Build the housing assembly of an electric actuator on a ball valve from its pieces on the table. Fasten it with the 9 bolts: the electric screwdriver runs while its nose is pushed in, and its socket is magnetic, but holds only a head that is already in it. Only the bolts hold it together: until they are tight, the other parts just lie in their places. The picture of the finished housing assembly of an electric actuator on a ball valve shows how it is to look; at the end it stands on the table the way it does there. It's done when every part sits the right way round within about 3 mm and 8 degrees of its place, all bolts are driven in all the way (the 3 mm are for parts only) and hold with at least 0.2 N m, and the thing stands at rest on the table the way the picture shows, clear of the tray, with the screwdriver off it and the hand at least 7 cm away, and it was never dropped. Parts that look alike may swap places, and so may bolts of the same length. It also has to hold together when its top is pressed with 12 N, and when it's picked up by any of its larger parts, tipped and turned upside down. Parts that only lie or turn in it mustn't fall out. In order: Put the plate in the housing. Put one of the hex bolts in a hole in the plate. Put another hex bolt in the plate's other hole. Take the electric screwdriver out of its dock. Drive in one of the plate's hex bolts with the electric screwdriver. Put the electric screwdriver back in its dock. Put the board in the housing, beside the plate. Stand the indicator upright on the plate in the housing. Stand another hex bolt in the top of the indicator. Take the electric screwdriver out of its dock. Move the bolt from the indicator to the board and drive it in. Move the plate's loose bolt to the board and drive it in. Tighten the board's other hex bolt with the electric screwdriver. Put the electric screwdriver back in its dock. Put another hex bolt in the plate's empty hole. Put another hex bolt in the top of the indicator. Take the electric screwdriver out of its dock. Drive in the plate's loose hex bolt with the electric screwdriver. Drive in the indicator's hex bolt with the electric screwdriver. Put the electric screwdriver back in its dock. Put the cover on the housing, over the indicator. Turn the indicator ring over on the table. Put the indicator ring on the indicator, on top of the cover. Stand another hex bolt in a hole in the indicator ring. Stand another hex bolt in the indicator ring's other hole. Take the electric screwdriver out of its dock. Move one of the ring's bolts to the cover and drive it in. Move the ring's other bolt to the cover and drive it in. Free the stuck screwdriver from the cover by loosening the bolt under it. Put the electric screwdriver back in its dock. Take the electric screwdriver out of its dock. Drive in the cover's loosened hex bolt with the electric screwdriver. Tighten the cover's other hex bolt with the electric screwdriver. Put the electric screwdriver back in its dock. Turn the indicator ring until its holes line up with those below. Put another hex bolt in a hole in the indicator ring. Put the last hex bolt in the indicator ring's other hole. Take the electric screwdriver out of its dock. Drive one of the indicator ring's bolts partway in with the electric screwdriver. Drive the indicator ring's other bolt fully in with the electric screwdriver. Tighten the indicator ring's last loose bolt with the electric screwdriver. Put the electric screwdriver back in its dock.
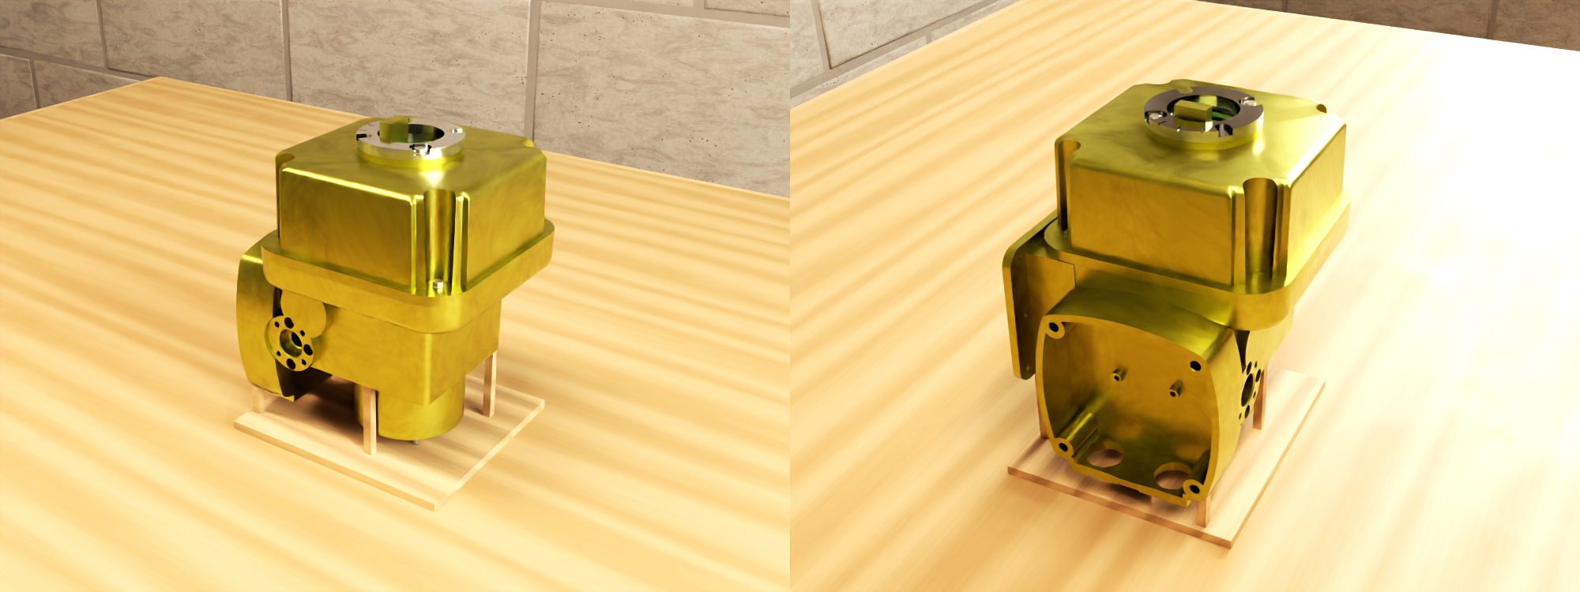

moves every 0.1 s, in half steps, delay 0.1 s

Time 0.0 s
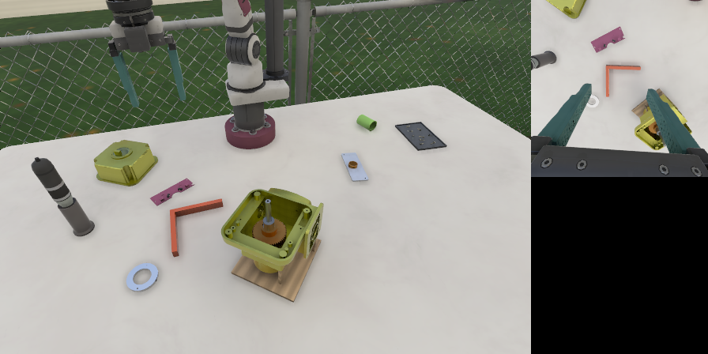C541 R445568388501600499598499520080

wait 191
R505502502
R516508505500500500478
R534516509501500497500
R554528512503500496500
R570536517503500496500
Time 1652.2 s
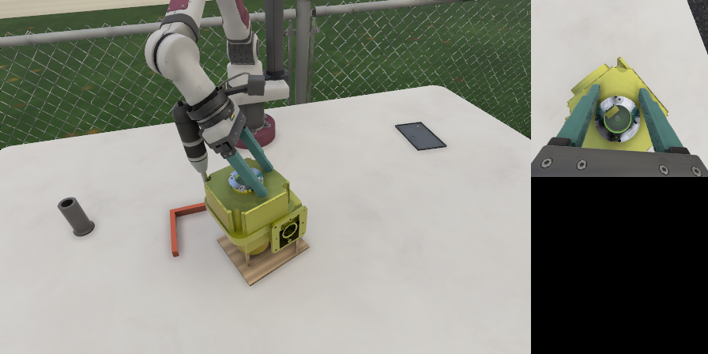C541 R497591351548587492483500402056

hold
hold
hold
hold
hold
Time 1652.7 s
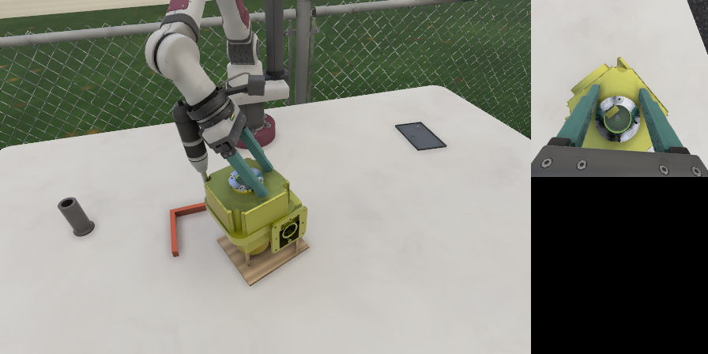C541 R497591351548587492482500402056

hold
hold
hold
hold
R499510503503498494500
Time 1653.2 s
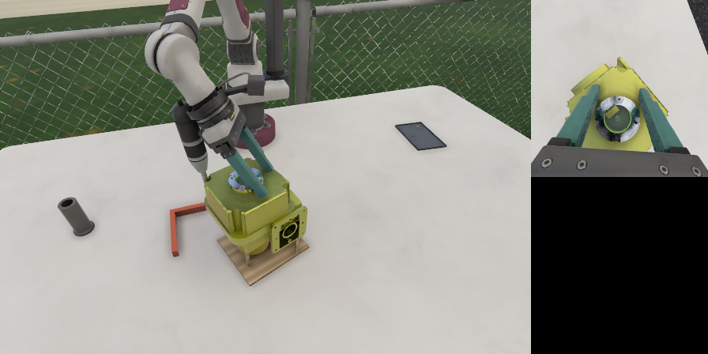C541 R497591351548587492482500402056

R499510503504498495500
R499508503505498497500
R499506503504498500500
R498504501505500502500
R496504502505500502500
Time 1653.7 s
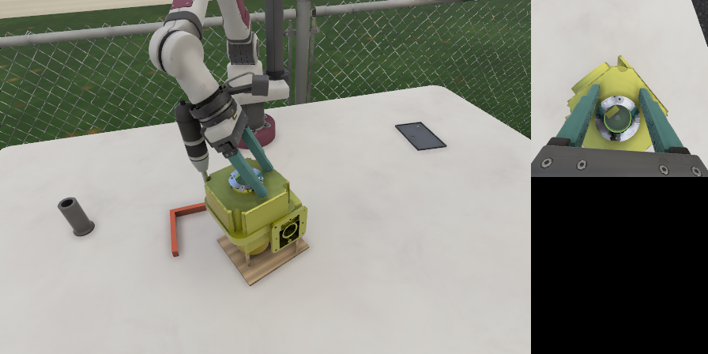C541 R497591351544589493483501401056

R498502501505500504500
R498502501504500507500
R498500501504500507500
R498498501502500508500
R501498502502500508500
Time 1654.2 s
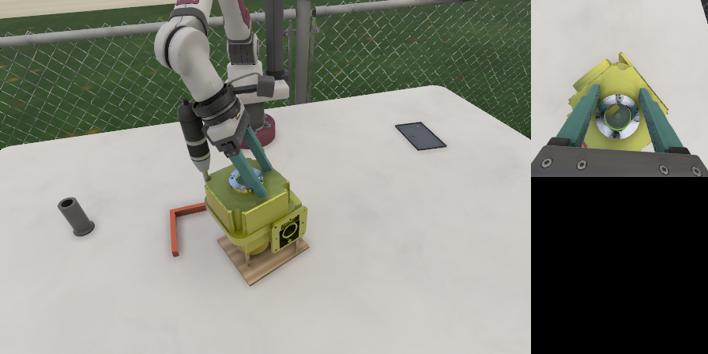C541 R497591352539592495483502402056

R500496500501500506500
hold
hold
hold
hold
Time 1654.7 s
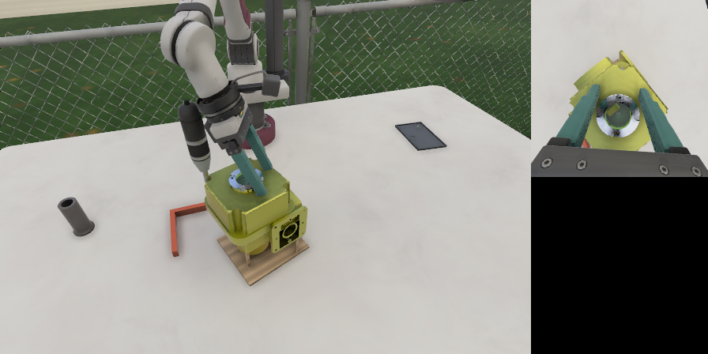C541 R497590352536593496483502402056

hold
hold
hold
hold
hold
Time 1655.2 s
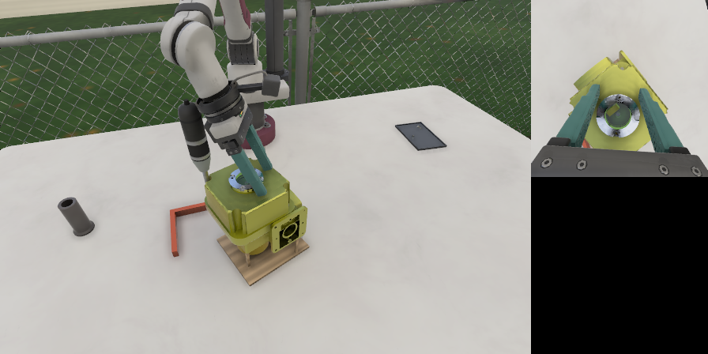C541 R497590352536593496483502402056

R500500500501500502500
R501498502
R501494502502500504500
R498488501501500506500
R498482501501500511500
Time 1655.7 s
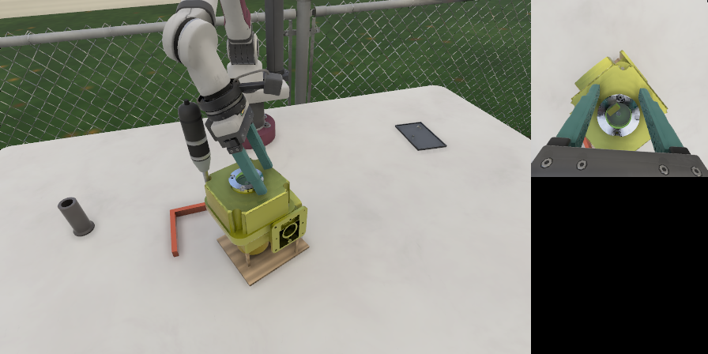C541 R497589352534594497483503402056

R497480499502500512500
R495480498503500514470
R489484501504500516500
R484488504504500520500
R478492505503500523500
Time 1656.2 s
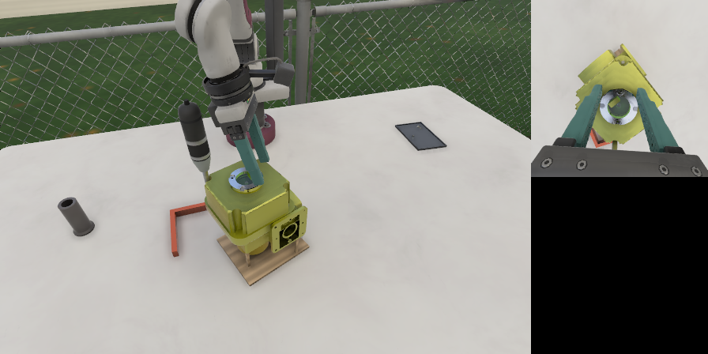C541 R495584352520598499482503402035

R472496506504500525500
R467498506505500527500
R464500506505500527500
R467502506504500525500
R467502506505500522500
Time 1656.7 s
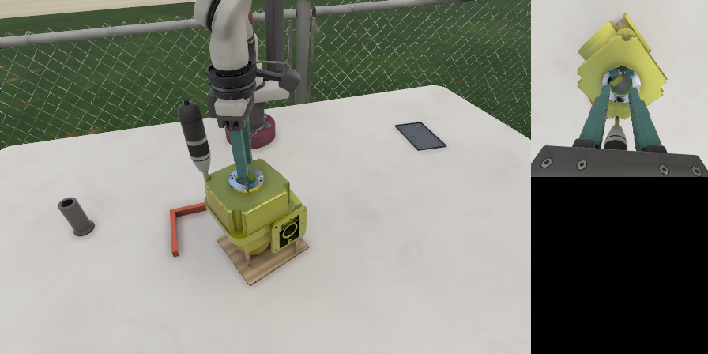C541 R486584354498600503481503402026

R467504506504500520500
R471504505503500519500
R475504504504500516500
R480502504502500512500
R484502504500500509500
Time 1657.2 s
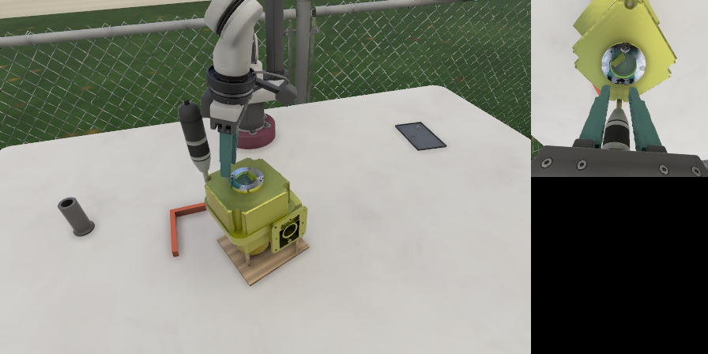C541 R479585355483598507481503402026

R490500503501500506500
hold
R500500500
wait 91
R500502500
R500504500
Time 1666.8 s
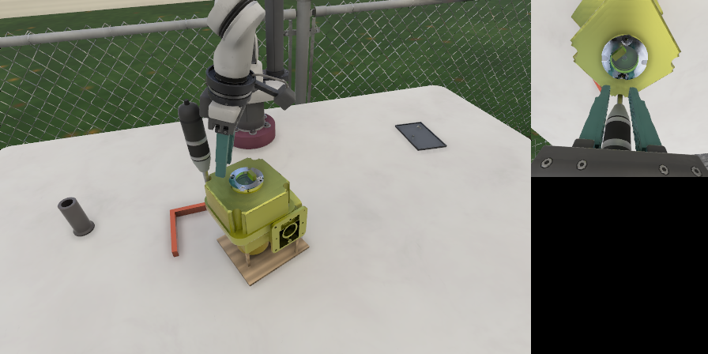C541 R478585355480598507481503402026

R500506500
R500510500499500498500
R500512500
R500512500
R500512500501498497500
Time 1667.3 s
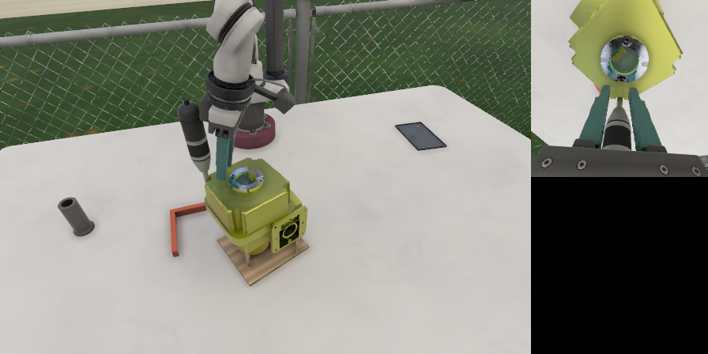C541 R478587355481598507481503402026

R500512500
R500510500
R500506500
hold
R500502500
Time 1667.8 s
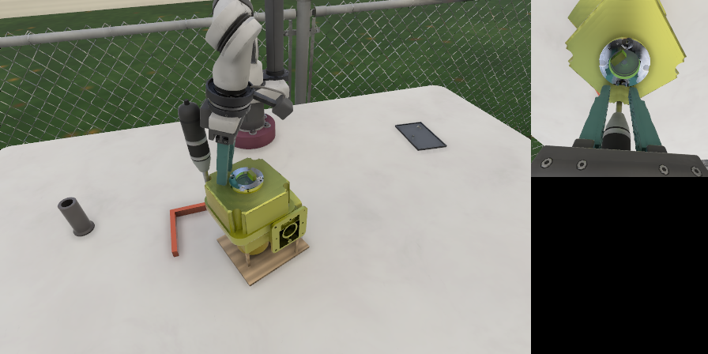C541 R478590355482598507481503402026

hold
hold
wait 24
R500502500
hold
R500504500
